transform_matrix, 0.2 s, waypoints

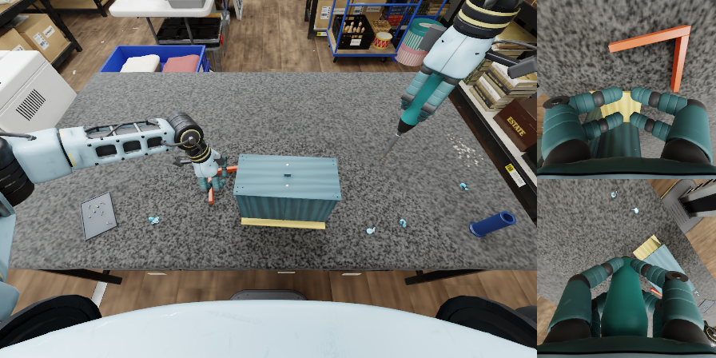R 454 -284 1159, 0 1 -100, -71 71 1, 7, tips 22 -11 128, 19 13 129, -19 6 128, -19 -8 128. L 469 150 860, -1 -18 -98, 100 -5 0, 8, tips 19 12 109, 19 -12 109, -19 -11 109, -19 12 109. Base. Head 0 58. Camera 123 -2 1434, 53 0 -85, 0 -100 0
right matrix: -0.709 -0.705 -0.003 0.454 -0.705 0.709 0.009 -0.284 -0.004 0.009 -1.000 1.159; gripper: 0.007; thumb: 0.022 -0.011 0.128; index: 0.019 0.013 0.129; middle: -0.019 0.006 0.128; ring: -0.019 -0.008 0.128
left matrix: 0.051 0.999 -0.013 0.469 0.982 -0.052 -0.180 0.150 -0.180 -0.003 -0.984 0.860; gripper: 0.008; thumb: 0.019 0.012 0.109; index: 0.019 -0.012 0.109; middle: -0.019 -0.011 0.109; ring: -0.019 0.012 0.109
base: 0.000 0.000 0.000
head: 0.001 1.013

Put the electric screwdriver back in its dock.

right matrix: -0.709 -0.705 -0.004 0.454 -0.705 0.709 0.003 -0.287 0.001 0.005 -1.000 1.160; gripper: 0.000; thumb: 0.018 0.010 0.117; index: 0.019 -0.020 0.107; middle: -0.019 -0.021 0.107; ring: -0.019 0.020 0.108
left matrix: 0.050 0.999 -0.014 0.470 0.988 -0.051 -0.149 0.152 -0.150 -0.006 -0.989 0.862; index: 0.019 -0.013 0.109; middle: -0.019 -0.012 0.109
